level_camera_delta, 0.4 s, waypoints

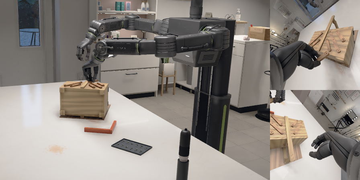R -274 350 1945, 0 100 0, -78 0 -62, 17, tips 12 25 105, 20 53 105, 5 54 105, -8 34 56, -17 33 50. L -198 403 1669, 0 100 0, 79 0 -61, 8, tips 13 -27 104, 20 -47 106, 5 -48 105, -8 -36 47, -18 -35 43. Base. Camera 622, 1 26 97, 100 -4 0

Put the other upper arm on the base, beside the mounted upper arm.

R500500500500500500499t500499500i500499500m500500500r500500500l500500500 L500500500500500500492t501487496i498508497m500505498r500500500l500501501 B529401501
